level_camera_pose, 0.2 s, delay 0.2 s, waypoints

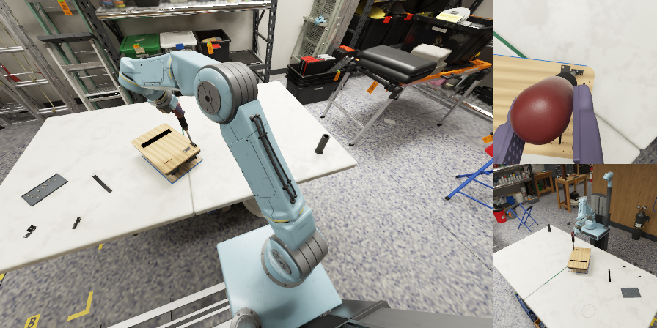R -259 380 566, 25 87 42, 93 -9 -37, 35. Base. Camera 674, 0 78 62, 100 0 0
R435595392525587542593491463035 B500500500

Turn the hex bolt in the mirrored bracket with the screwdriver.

R435595391526588540593490463049
